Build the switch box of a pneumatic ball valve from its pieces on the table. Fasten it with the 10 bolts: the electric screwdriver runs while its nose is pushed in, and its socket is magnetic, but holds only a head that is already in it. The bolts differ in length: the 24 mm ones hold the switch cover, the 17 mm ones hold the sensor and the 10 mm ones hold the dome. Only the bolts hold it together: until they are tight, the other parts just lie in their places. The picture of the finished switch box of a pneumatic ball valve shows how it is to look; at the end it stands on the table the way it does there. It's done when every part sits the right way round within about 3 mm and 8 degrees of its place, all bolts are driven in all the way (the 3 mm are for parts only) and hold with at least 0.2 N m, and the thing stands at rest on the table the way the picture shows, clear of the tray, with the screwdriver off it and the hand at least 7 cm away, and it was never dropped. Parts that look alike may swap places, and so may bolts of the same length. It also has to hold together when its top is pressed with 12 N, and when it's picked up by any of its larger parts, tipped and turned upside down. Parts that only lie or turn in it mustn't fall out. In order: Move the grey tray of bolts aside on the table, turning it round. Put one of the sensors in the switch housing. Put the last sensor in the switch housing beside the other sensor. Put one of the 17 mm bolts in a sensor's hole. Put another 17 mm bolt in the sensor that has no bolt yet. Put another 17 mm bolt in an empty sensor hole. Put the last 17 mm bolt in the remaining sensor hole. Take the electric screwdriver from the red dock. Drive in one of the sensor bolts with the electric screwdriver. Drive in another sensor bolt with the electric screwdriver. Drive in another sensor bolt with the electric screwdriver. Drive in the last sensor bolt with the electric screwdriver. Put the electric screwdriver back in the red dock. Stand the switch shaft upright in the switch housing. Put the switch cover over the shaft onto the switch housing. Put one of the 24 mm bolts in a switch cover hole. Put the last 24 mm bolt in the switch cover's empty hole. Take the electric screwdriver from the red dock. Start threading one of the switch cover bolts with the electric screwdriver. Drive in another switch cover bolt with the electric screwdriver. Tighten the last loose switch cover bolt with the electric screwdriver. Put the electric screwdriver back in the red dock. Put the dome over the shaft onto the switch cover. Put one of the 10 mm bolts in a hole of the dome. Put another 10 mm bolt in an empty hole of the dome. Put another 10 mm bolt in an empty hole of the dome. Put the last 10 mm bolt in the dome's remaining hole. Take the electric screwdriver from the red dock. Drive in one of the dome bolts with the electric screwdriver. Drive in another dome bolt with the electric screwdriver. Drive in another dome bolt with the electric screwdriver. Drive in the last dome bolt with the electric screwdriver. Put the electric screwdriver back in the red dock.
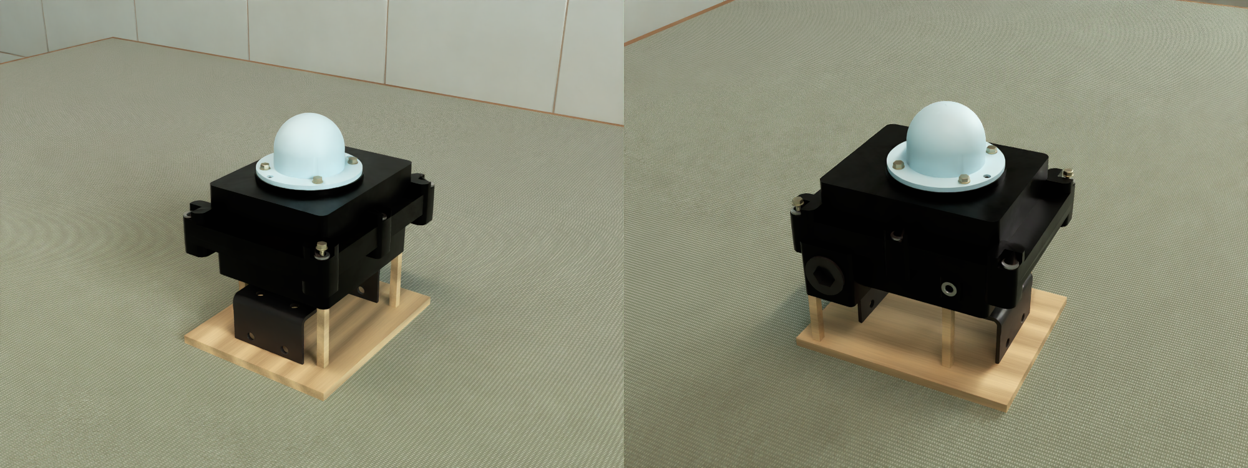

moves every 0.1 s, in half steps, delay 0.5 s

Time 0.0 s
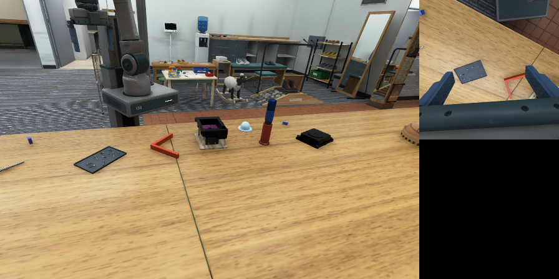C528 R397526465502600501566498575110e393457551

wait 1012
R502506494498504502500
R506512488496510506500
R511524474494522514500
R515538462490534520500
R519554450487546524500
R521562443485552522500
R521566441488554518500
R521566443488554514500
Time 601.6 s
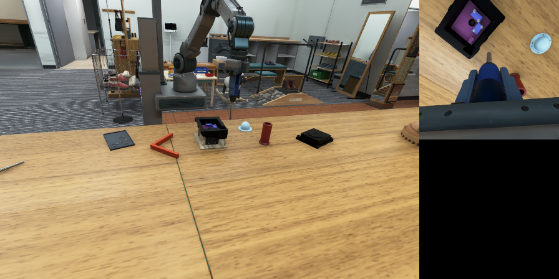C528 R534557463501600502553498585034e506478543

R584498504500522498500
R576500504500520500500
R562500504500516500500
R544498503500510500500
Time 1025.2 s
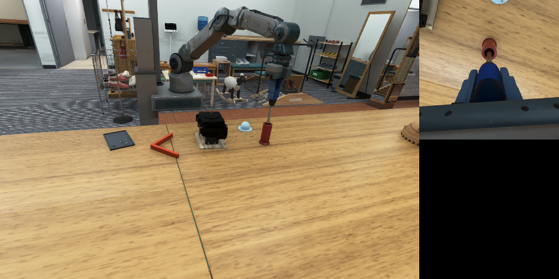C528 R569562465502600501574498567033e519496536

R500544502
R500534500
R500522500
R500514500
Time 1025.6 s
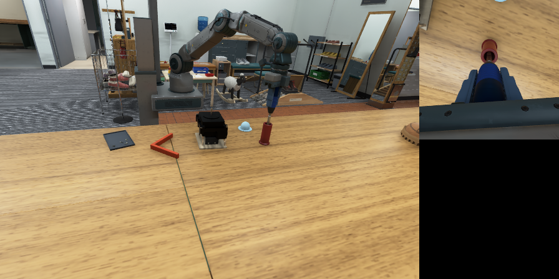C528 R569570464502600501574498567033e520498535

hold
hold
hold
hold
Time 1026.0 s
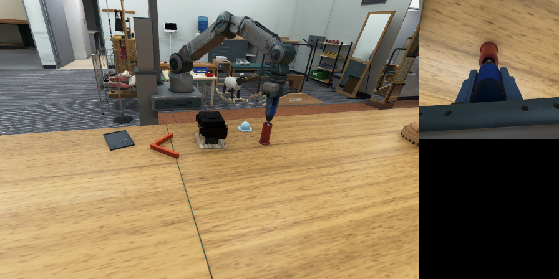C528 R569579465502600501574498567033e521500535

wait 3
R498500502
R498504502
R500508502
R500510500
R500510500
R500508500
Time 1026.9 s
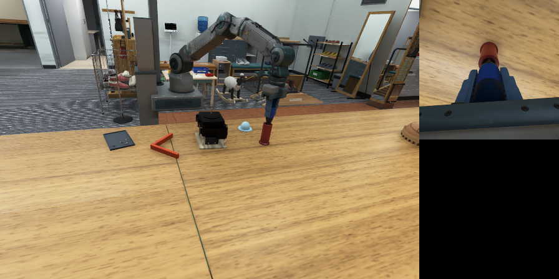C528 R569579465502600501574498567033e521500535

R500508500
R500508500
R500506500
hold
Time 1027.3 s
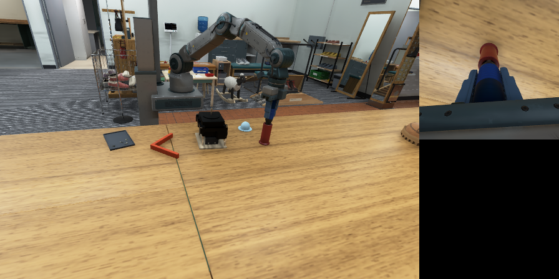C528 R569581465502600501574498567033e522501534

hold
R500498500
hold
hold
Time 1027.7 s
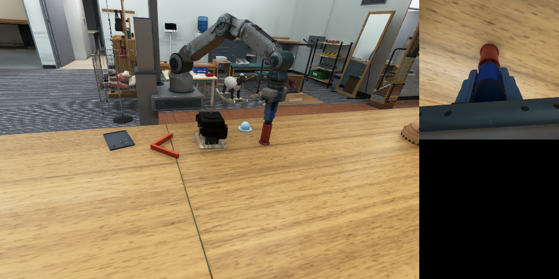C528 R569583465502600501574498567033e522501534

hold
hold
hold
hold
hold
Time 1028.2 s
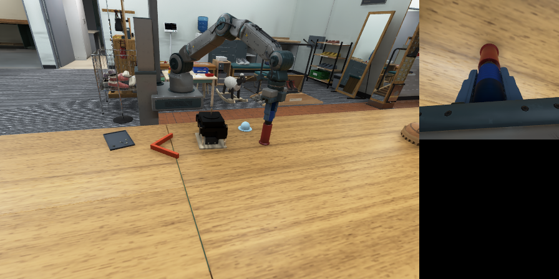C528 R569583465502600501574498567033e522501534

hold
hold
hold
hold
R500498500500500500519
R500500500
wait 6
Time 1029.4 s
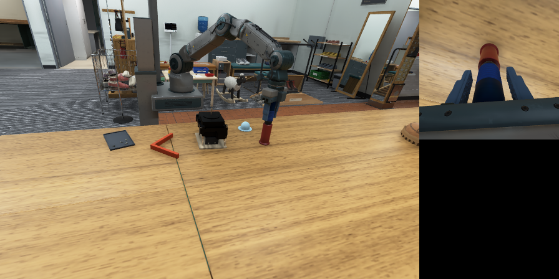C528 R569583465502600501574498567052e522501534

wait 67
R500494502
R500484502
R502466500
R502446498
R500428500
R496418502
R486418508500504500500
R474424517502506500500
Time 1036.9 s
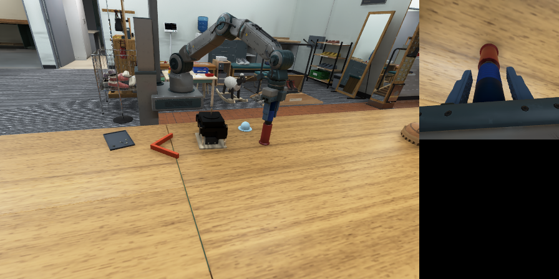C528 R569580465502600501574498567052e522500535

R455436531502510500500
R437448542502514500500
R421464548502518500500
R413474548504522500495
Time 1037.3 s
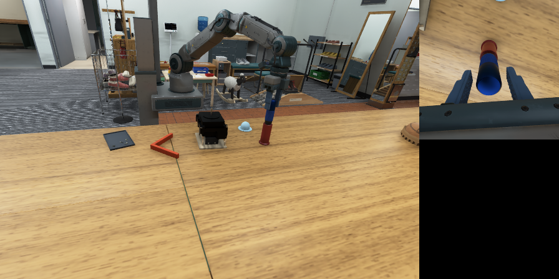C528 R568566465502600500574498567052e519495536

R409486542504524500500
R407496536502524500490
R405504522502524500500
R406508506502526500491
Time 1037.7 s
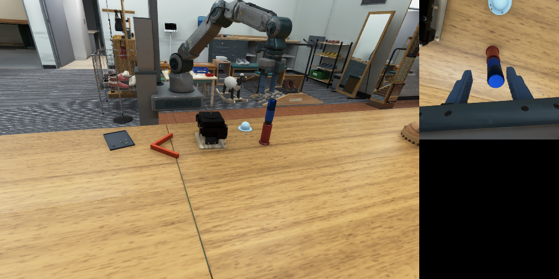C528 R558554472502600501579497561052e510482545

R406518486502528502500
R409526472500528502496
R419538458500528502500
R429550448498526502500
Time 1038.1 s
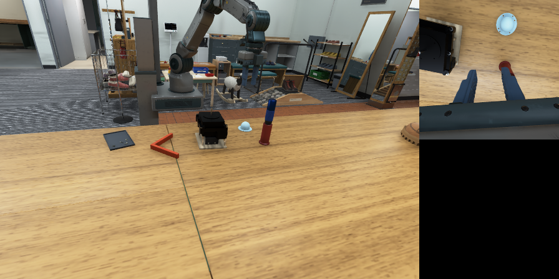C528 R540552480503600502588496547037e499471554

R439560447498522502500
R451560455496516502500
R463548465496512500500
R479534477496508500500
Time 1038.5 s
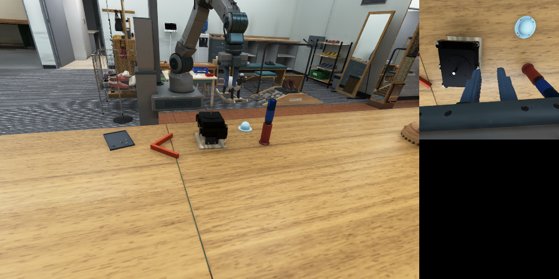C528 R521556476503600502596496529024e495470552

R488518488
R496508496
hold
hold
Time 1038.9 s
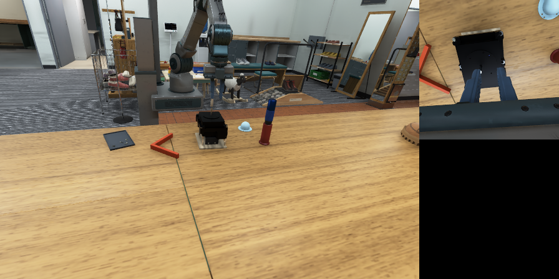C528 R510568466502600500599498515024e496475544

hold
hold
hold
hold
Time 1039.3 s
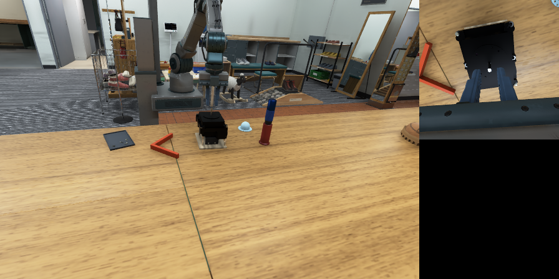C528 R508571464502600499599498512024e497476542

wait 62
R500500500500500500503
R502502500
R502504500500500500491
R502506500
R500510500500500500489
R500514500
R502518500
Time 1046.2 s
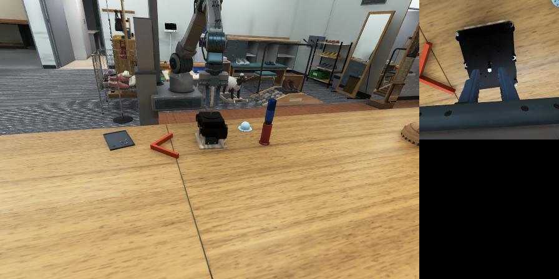C528 R508571464502600499599498513027e497476542

R502518502500498500500
R500516502
R498512500
R498508500
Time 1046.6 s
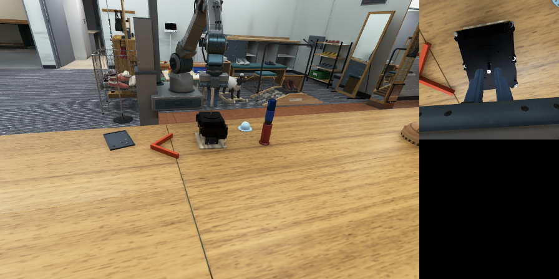C528 R508573464502600499599498513016e497477541

hold
hold
R500500500
hold
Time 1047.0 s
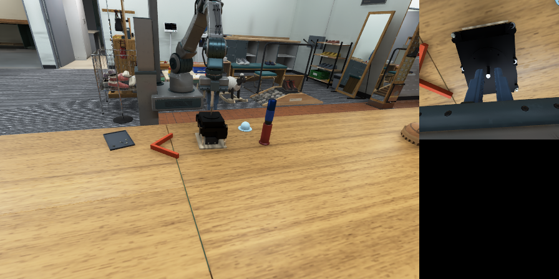C528 R508577464502600499599498513016e498478540

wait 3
R500500500500500500497
hold
R500500500500500500497
hold
R500500500500500500497
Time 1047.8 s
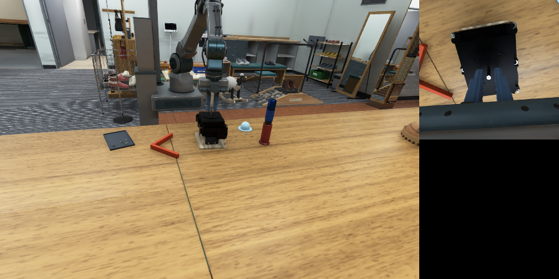C528 R508577464502600499599498513016e498478540

hold
R500500500500500500497
hold
hold
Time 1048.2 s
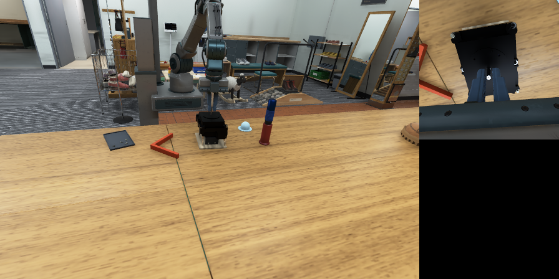C528 R508577464502600499599498513006e498478540

R500500500500500500507
hold
hold
hold
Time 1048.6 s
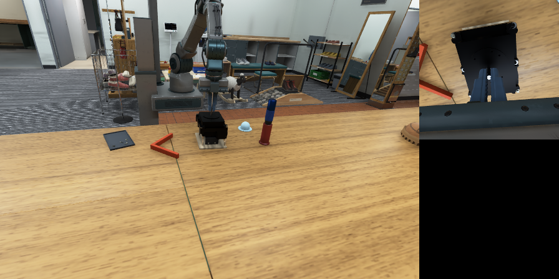C528 R508577464502600499599498513005e498478540

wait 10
R502498500500496500500
R500498500500494500500
R500498500500492500500
R500498500500492500500
R500498500500494500500
R500498500500496500500
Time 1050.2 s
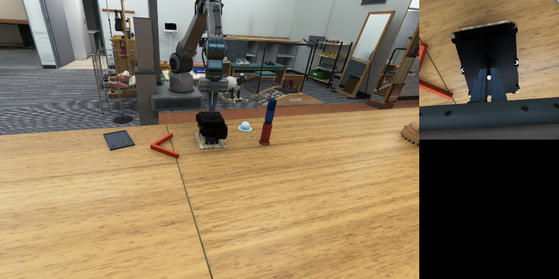C528 R508577464502600499599498514005e498478540

hold
hold
hold
hold
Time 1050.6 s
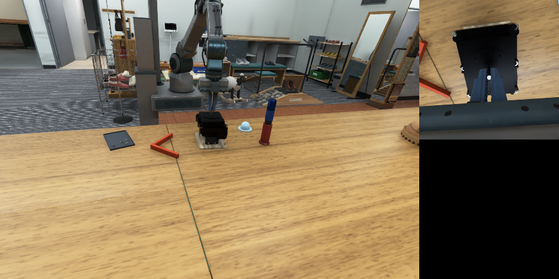C528 R508577464502600500598498519005e497478540

hold
hold
R502498500500500500515
R502498500500500500511
R500500500
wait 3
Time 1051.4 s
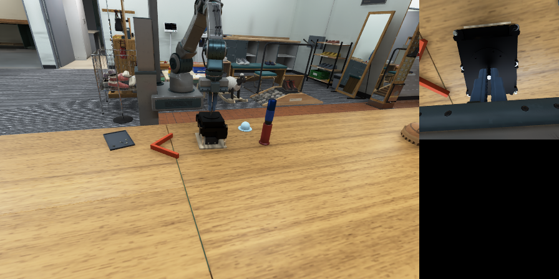C528 R508577464502600500598498520005e497478540

hold
hold
hold
hold
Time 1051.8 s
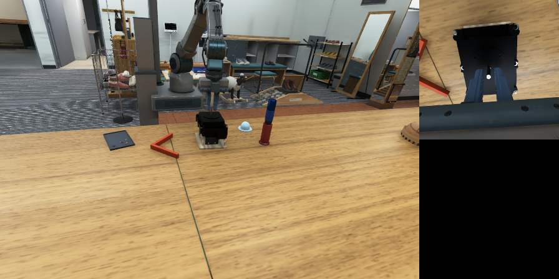C528 R508577464502600500598498520016e497478540

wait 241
R500498500
R500492500
R502484500
R504472502
R508456508
R516440514
R527430523
R545430533500498500500
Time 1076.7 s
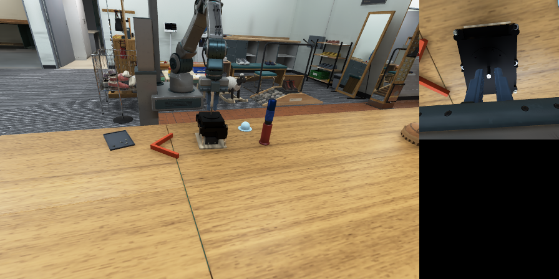C528 R508575464502600500598498520016e497477540

R555442541500496500504
R563458550500496500500
R565480554500496500518
R569500558
